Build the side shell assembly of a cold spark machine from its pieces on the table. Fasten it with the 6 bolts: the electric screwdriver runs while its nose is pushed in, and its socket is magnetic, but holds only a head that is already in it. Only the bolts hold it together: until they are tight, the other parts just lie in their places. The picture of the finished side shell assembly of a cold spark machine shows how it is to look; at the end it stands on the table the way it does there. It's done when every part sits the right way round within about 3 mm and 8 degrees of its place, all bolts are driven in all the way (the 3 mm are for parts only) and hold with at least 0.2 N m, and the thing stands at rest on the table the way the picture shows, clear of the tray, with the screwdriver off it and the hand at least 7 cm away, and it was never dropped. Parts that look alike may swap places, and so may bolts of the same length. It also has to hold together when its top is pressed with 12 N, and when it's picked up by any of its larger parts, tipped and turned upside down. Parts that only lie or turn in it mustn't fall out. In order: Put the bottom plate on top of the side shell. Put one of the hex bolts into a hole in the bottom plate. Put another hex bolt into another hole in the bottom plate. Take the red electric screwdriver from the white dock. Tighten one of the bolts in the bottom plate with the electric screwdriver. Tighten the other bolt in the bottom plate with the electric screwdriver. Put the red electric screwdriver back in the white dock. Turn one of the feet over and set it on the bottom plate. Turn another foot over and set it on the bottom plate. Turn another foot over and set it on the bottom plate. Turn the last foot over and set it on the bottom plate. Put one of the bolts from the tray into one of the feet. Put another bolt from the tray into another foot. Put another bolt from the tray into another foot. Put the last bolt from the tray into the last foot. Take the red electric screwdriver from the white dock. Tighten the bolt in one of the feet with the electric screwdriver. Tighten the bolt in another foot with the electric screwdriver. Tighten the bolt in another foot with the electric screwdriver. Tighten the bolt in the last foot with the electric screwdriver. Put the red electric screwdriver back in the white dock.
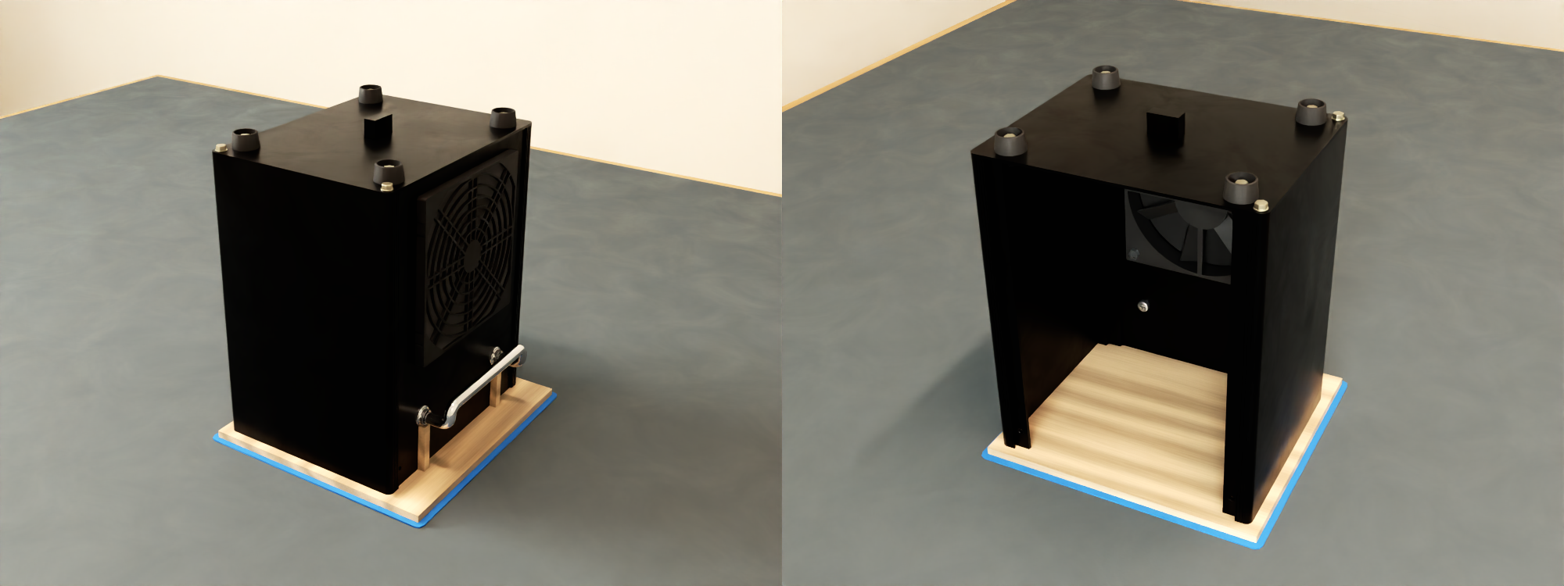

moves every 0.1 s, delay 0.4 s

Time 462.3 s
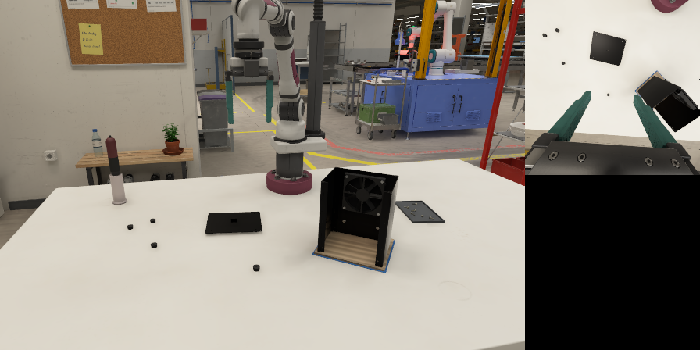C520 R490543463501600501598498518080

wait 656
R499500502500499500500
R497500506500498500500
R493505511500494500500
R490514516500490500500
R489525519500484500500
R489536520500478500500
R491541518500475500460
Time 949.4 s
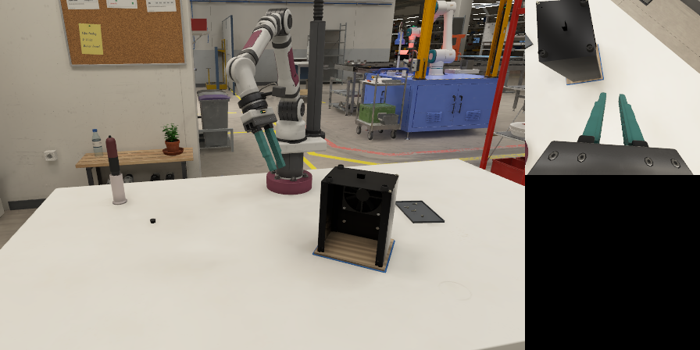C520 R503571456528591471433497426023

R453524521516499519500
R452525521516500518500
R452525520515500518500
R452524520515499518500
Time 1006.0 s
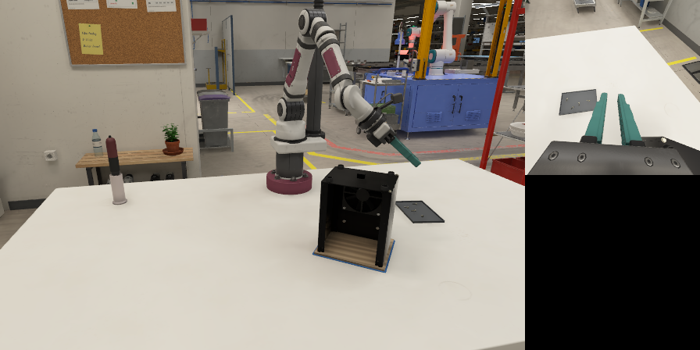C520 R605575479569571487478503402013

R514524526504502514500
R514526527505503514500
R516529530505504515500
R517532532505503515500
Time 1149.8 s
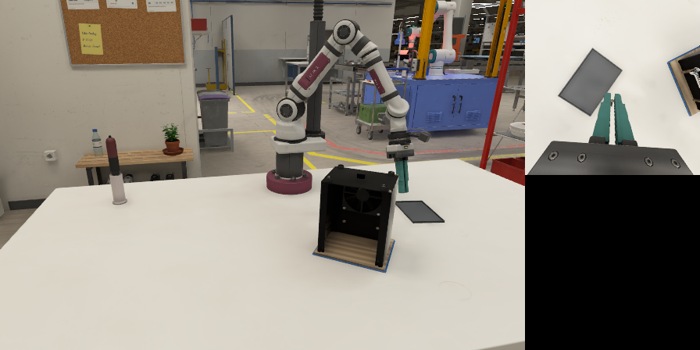C520 R605603503506592462413487453006

R471469481475518501500
R471470480475518501500
R470471480475518501500
R468472481475518501500
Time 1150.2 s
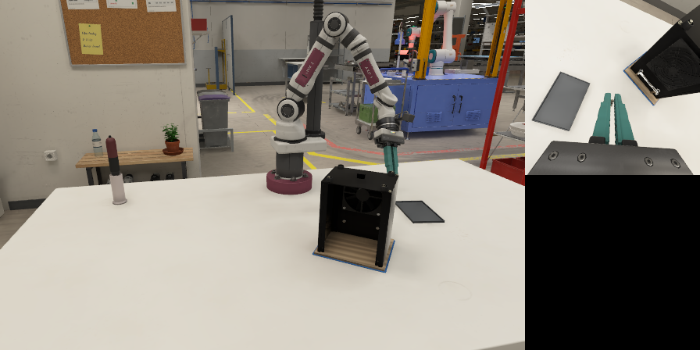C520 R593588495493574433404476483006

R465473480475519501500
R462474479474519501500
R458478477475518501500
R455484476477516501500
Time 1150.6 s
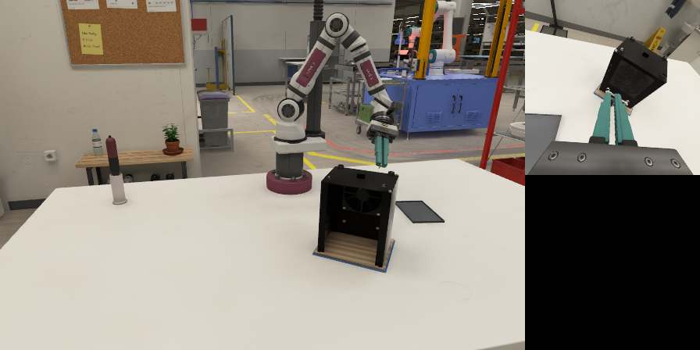C520 R580575486473547416404476517006

R458492477480514501500
R466499481484511500500
R477504487490507500500
R489508494
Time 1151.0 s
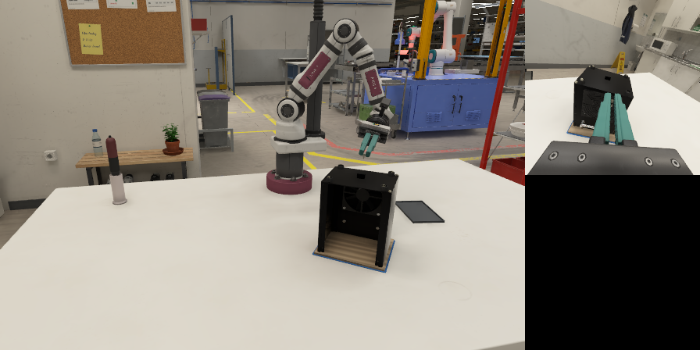C520 R562565476450517415413488548006

R497508499
R500504500500500500500
R500501500
hold
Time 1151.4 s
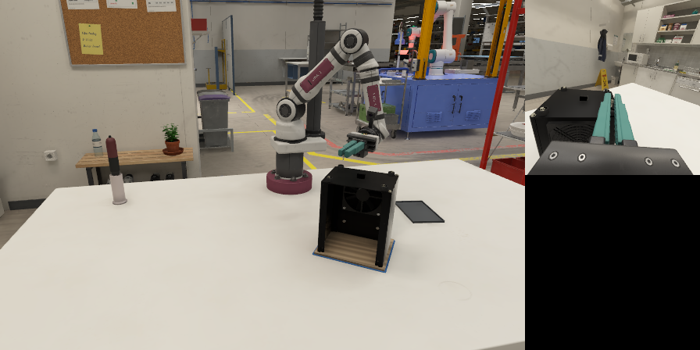C520 R549564468439501421421498561006

hold
hold
hold
hold
hold
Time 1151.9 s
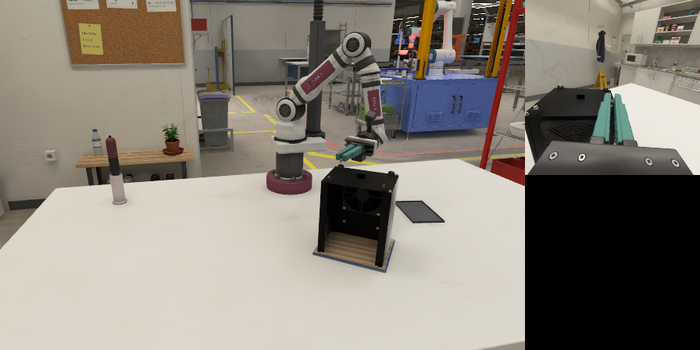C520 R549566468439501421421498561006

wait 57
R500501500
R501503500
R501504500
R500504500
R500503500
R500502500
R501501499
hold
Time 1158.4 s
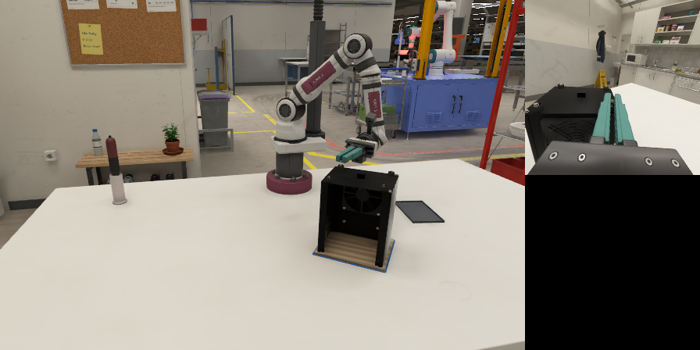C520 R549567468439501421421498561006

hold
hold
R500500501
R499500501
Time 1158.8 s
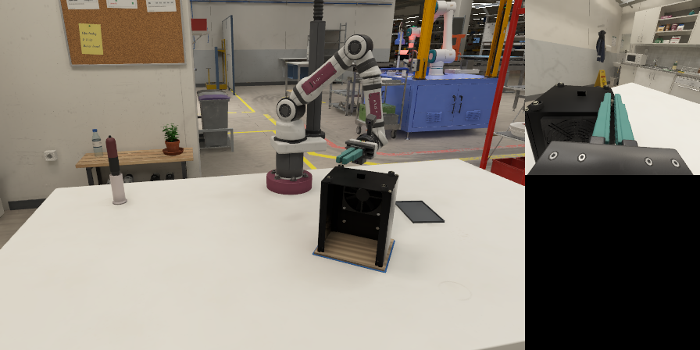C520 R550568468439501421421498561006

hold
hold
R500501500
R500502500
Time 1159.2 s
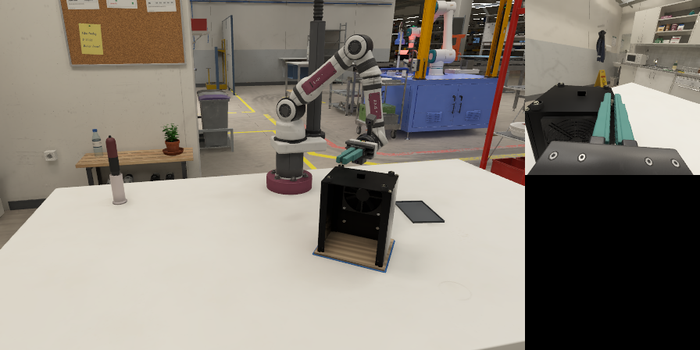C520 R549568468439501421421498561006

R500502500
R500502500
hold
R500501500
hold
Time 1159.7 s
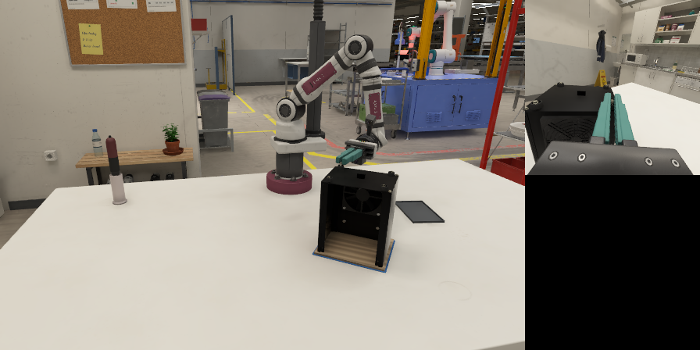C520 R549568468439501421421498561006

hold
hold
hold
hold
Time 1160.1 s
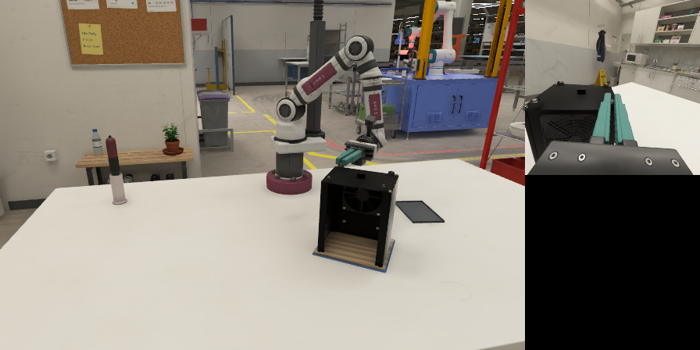C520 R549569468439501421421498561006

hold
hold
R500500500500500500514
hold
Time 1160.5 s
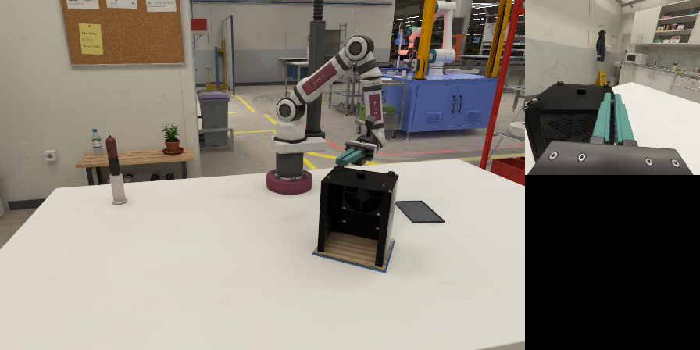C520 R549569468439501421421498561006

hold
hold
hold
hold
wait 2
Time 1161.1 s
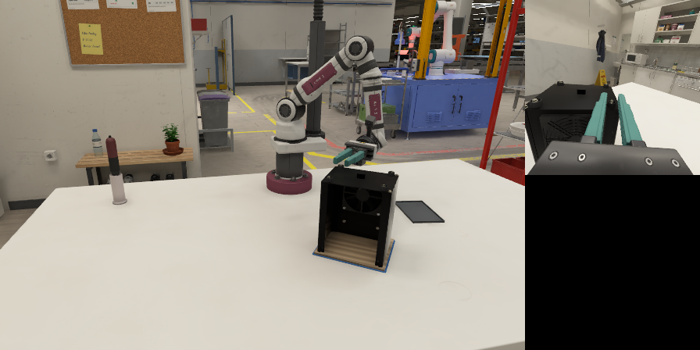C520 R549569468439501421421498561020

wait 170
R500498500
R500491500
R495486501500501500500
R481486505500504499500
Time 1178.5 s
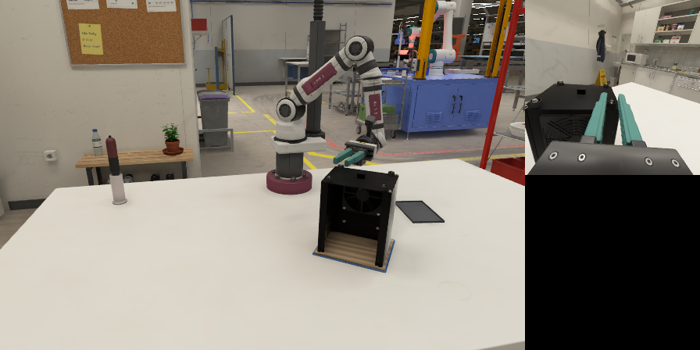C520 R549569468439501421421498561020

R466489510500508498500
R455494513500512497500
R447497516500516497500
R443499518500518496500
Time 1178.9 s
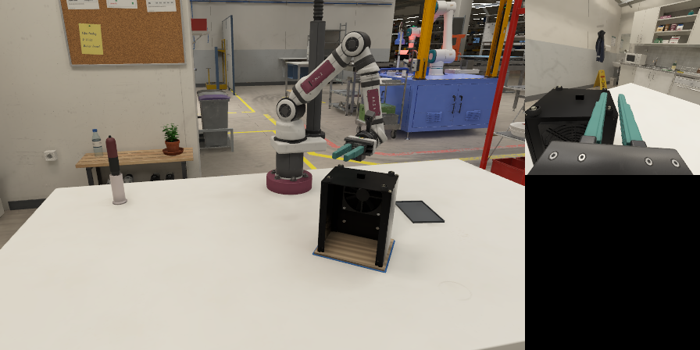C520 R547565469438501422422498562020

R442501519501520496500
R443503520501521496500
R445504520501522495500
R446504519501523495500
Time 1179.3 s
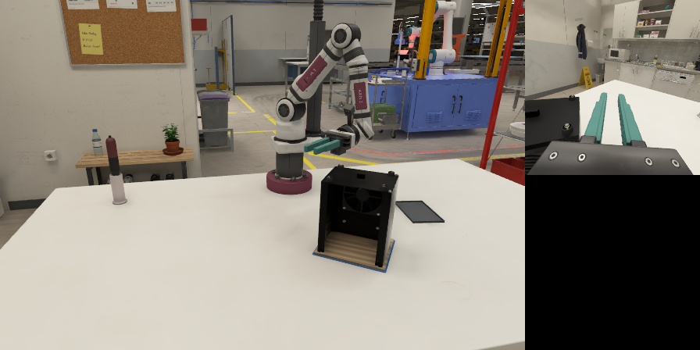C520 R524562475423506437437502578020

R446506518501523495528
R447508518500523495500
R448509519500523495500
R449509519501522495500
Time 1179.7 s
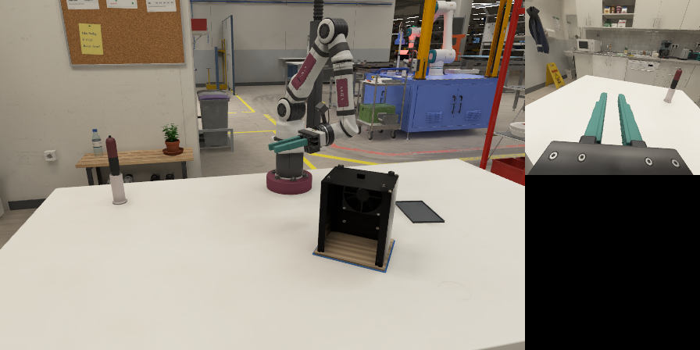C520 R499564483408513464464504593020

R449510519501521495500
R449510519501519495500
R449510519501518496500
R450511519500517496500
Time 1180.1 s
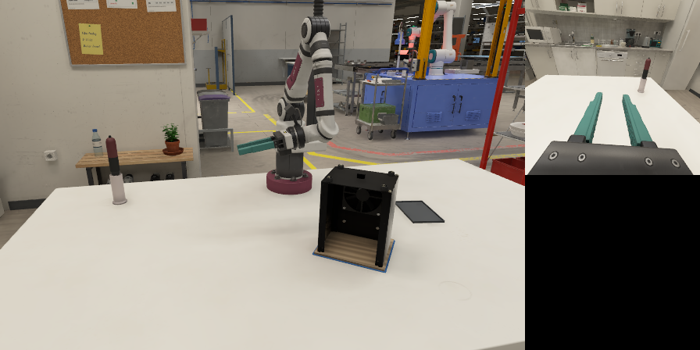C520 R475567491402520497498504600048

R451511518500516496500
R451510517501514497500
R451510517501511498500
R450510518500506499500
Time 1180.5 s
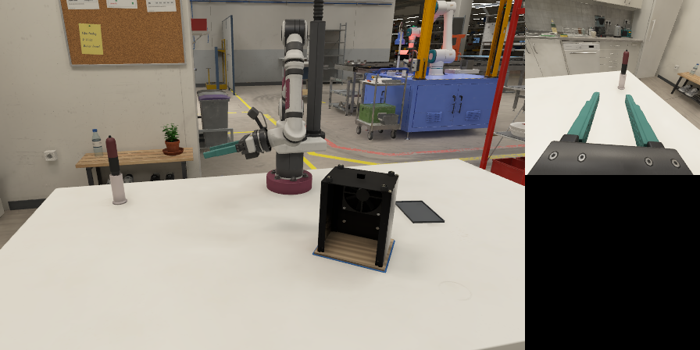C520 R452572500407527524526502597048

R450510518
R450510518500500500500
R449511517
R449510517
